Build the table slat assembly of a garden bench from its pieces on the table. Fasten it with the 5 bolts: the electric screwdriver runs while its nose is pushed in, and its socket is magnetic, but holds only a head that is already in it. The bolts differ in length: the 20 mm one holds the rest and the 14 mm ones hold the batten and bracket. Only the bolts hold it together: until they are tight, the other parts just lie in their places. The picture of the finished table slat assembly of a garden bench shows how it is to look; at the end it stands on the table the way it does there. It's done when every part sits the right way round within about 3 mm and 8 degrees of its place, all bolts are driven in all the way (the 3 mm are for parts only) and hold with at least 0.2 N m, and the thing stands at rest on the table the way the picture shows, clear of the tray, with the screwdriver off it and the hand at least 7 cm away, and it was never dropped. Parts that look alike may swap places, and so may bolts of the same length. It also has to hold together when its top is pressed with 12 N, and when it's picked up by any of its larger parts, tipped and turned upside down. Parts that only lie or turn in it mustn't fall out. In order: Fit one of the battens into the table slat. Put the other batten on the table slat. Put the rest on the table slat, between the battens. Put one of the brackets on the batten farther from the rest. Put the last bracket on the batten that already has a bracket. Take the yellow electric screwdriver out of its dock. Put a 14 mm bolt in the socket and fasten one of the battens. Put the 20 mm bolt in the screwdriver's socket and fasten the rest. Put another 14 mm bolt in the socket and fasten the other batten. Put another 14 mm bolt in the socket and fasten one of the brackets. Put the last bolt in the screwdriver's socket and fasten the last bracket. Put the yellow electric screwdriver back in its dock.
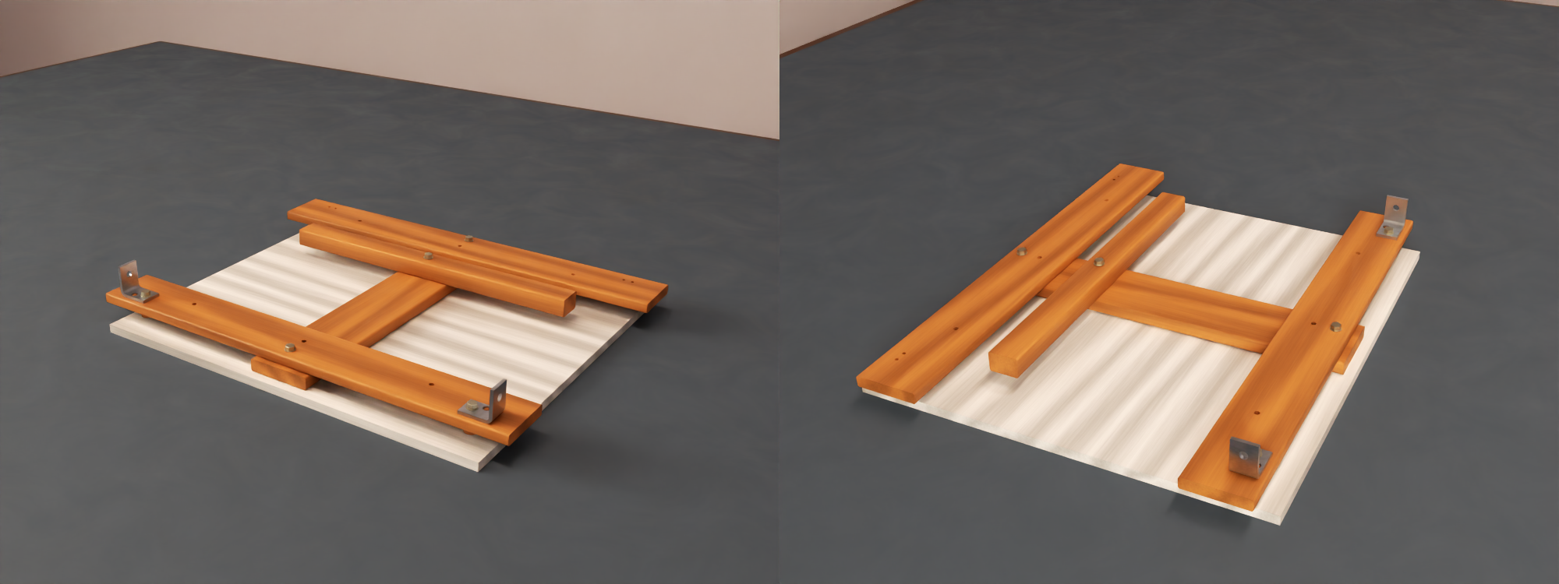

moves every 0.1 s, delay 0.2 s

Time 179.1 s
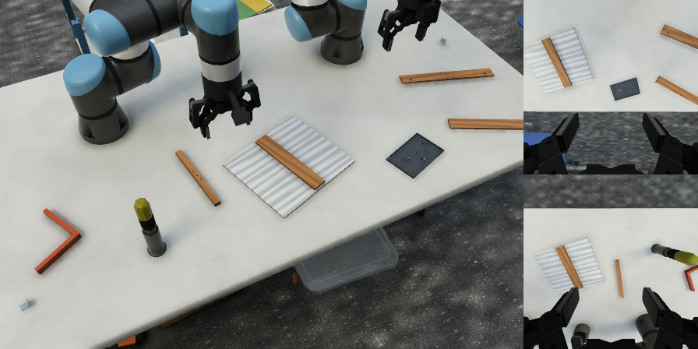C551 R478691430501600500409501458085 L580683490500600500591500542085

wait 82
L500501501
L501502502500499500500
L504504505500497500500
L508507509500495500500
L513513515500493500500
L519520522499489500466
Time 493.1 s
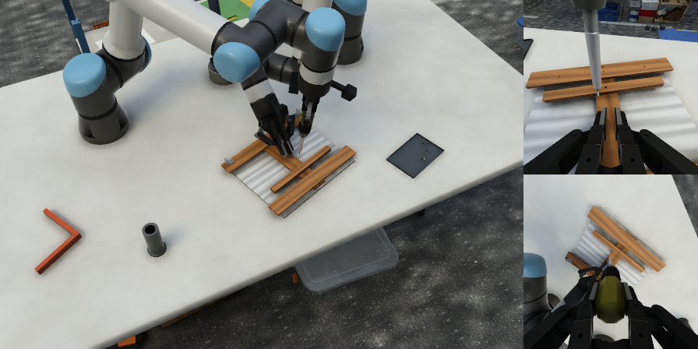C551 R523715464497599511482510402032 L514762475542567439418500443011

R499505502494500498500
R500503500 L500501500
R500502500
hold
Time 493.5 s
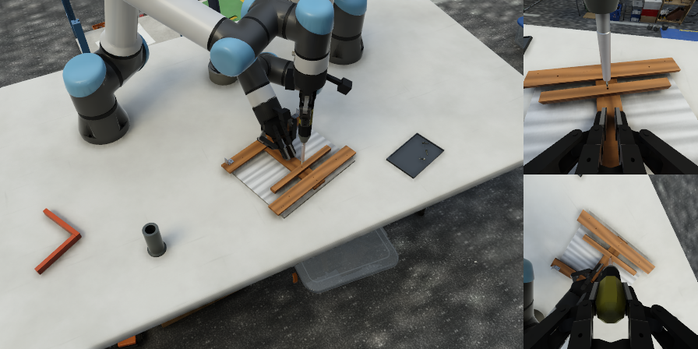C551 R523717465500600500482500402032 L514763474543567439418500443011

hold
hold
hold
hold
hold
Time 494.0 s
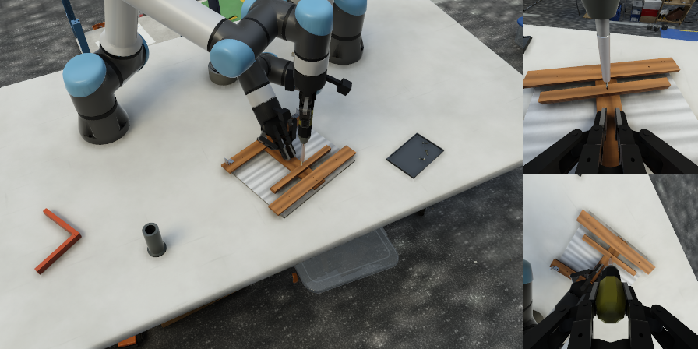C551 R523718465500600500482500402032 L514763474543567439418500443011

hold
hold
hold
hold
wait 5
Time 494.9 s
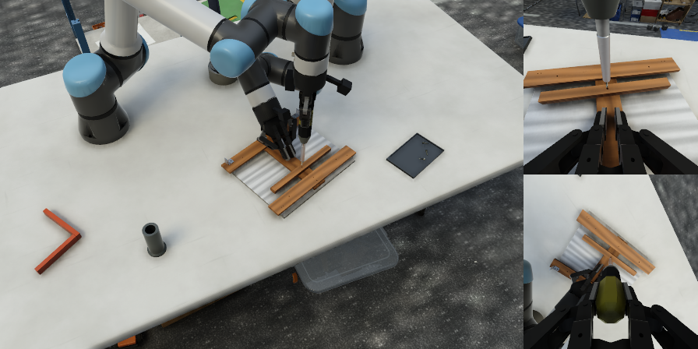C551 R523718465500600500482500402032 L514763474543567439418500443011

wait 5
L500501500
hold
L500502500
R500501500 L500503500
R500502500 L500503500
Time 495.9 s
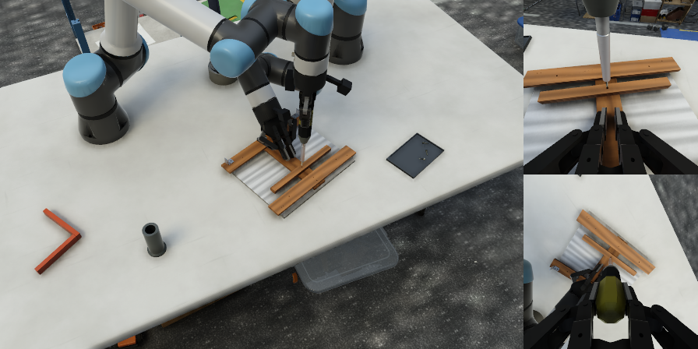C551 R523718465500600500482500402032 L514764474543567439418500443011

R501502499 L500502500
R501502499
R500502500
R500502500
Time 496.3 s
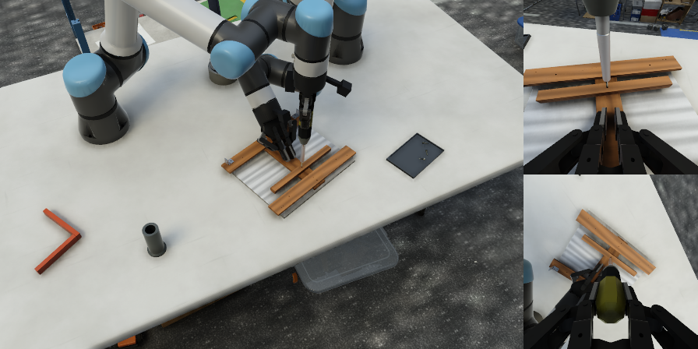C551 R523719465500600500482500402032 L514765474543567439418500443011

R500501500
hold
hold
R500499500
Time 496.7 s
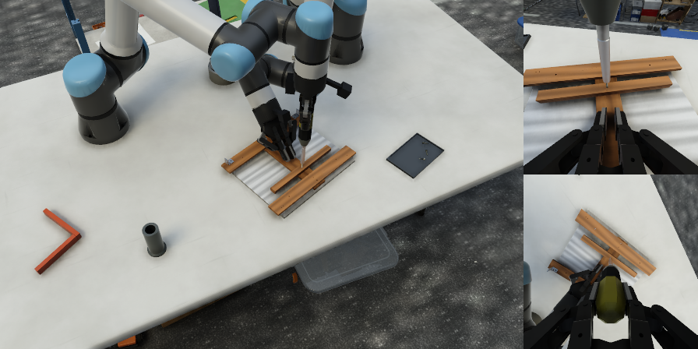C551 R523720465500600500482500402032 L514765474543567439418500443011

hold
hold
hold
hold
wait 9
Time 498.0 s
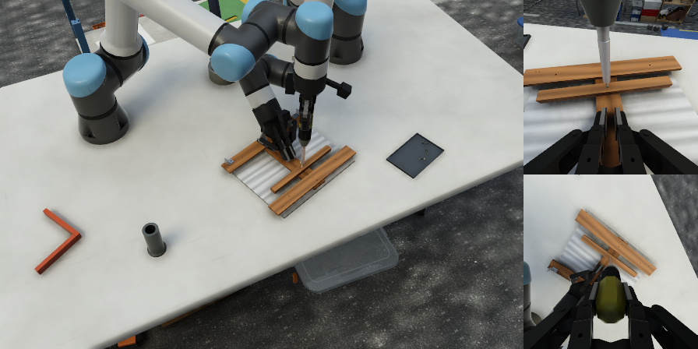C551 R523720465500600500482500402032 L514765474543567439418500443011

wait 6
R500501500 L500501500
R500502500 L500502500
R500504500
R500504500
R500504500
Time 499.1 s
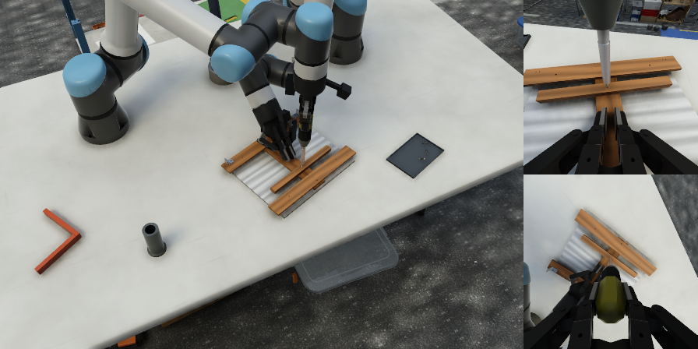C551 R523721465500600500482500402032 L514765474543567439418500443011

R500504500
R500504500
R500504500
R500505500
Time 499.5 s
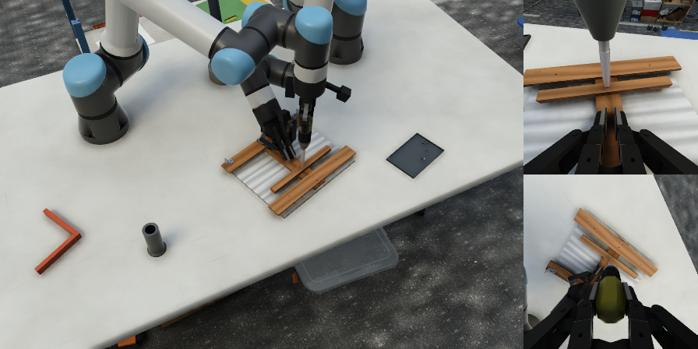C551 R523723465500600500482500402032 L514765474543567439418500443011

R500506500
hold
R500504501
hold
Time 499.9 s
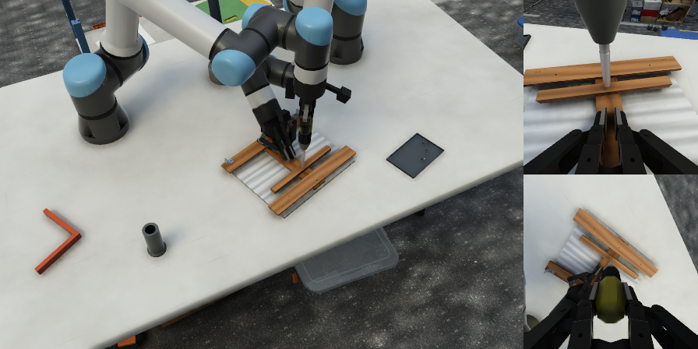C551 R523724464500600500482500402032 L514765474543567439418500443011

R500504500
hold
hold
hold
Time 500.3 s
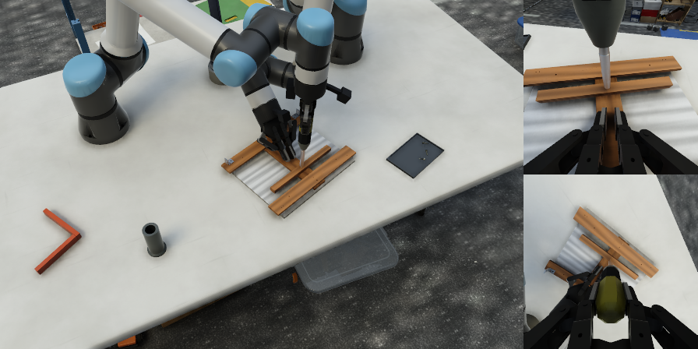C551 R524724464500600500483500402032 L514765474543567439418500443011

hold
hold
R500504500
hold
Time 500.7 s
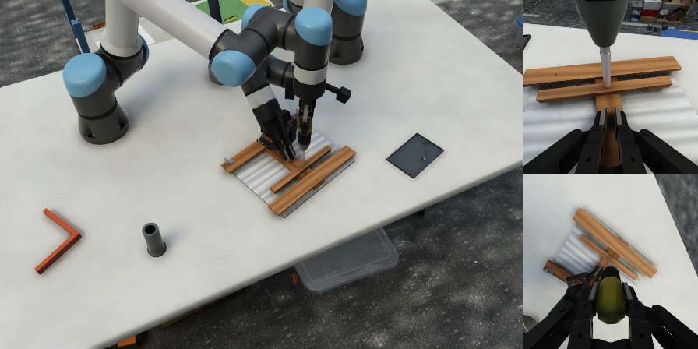C551 R523724465500600499483499401033 L514765474543567439418500443011

hold
hold
hold
hold
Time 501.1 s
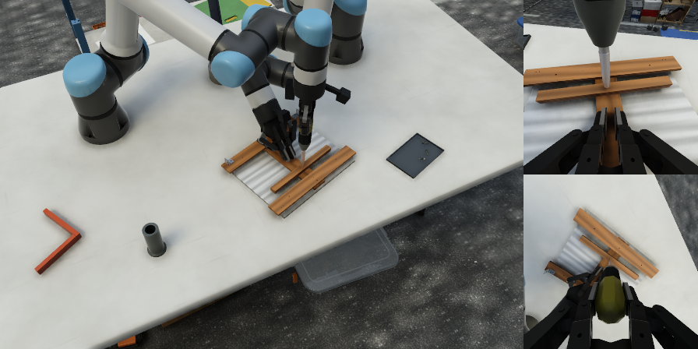C551 R523724465501600500482500402034 L514765474543567439418500443011

hold
hold
R500505500
hold
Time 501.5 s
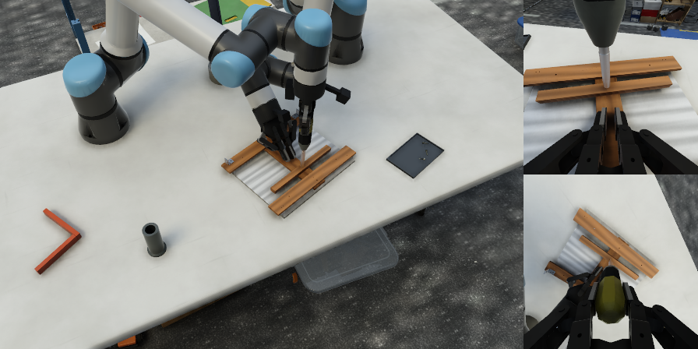C551 R523724465501600500482500402034 L514765474543567439418500443011

hold
R499504500
hold
hold
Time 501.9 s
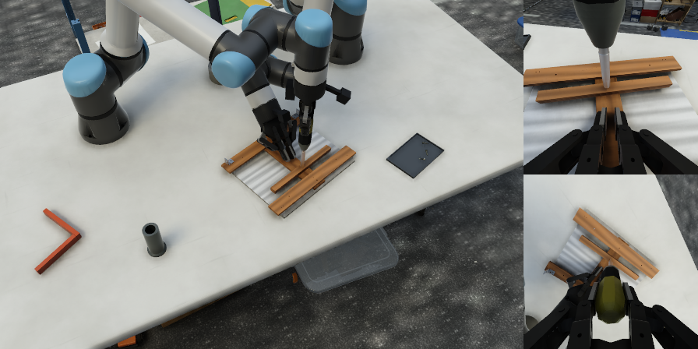C551 R523724465500600500482500402034 L514765474543567439418500443011

hold
hold
hold
hold
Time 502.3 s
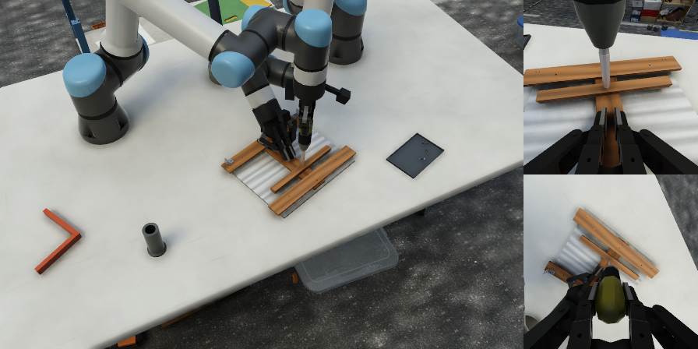C551 R523724465501600500482500402034 L514765474543567439418500443011

hold
hold
R499505500
hold
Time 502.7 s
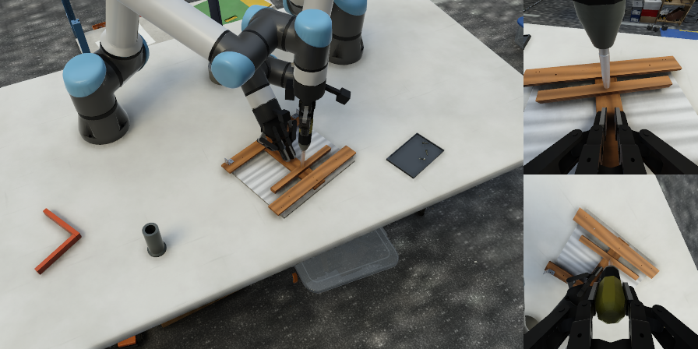C551 R523725465501600500482500402034 L514765474543567439418500443011

hold
R500504500
hold
hold
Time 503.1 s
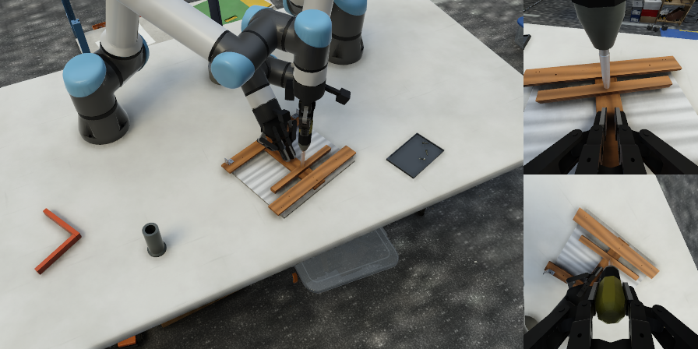C551 R523725465501600500482500402034 L514765474543567439418500443011

hold
hold
hold
hold
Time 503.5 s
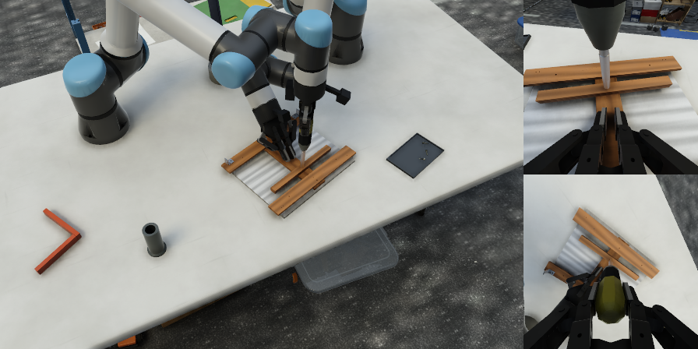C551 R523725465500600500482500402034 L514765474543567439418500443011

R499505500
hold
hold
hold
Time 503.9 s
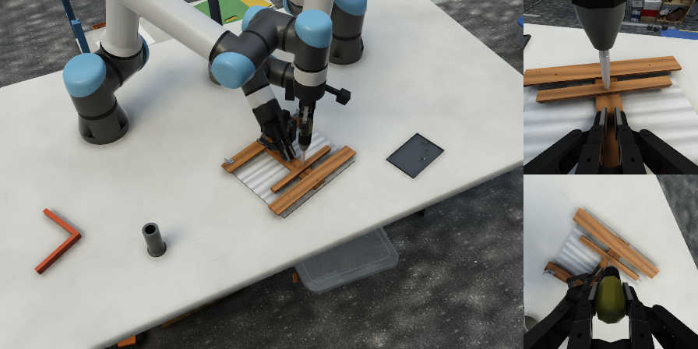C551 R523725465501600500482500402034 L514765474543567439418500443011

hold
hold
hold
hold
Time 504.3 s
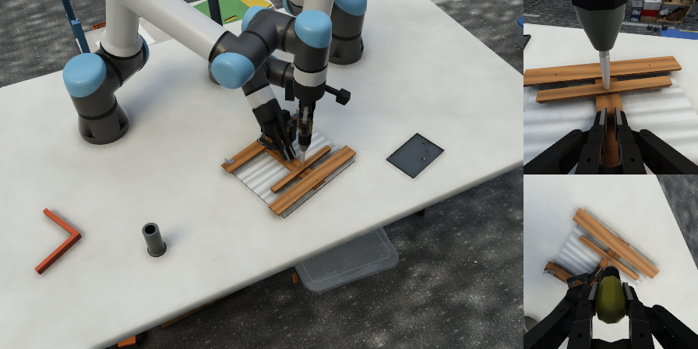C551 R523725465501600500482500402034 L514765474543567439418500443011

hold
hold
hold
hold
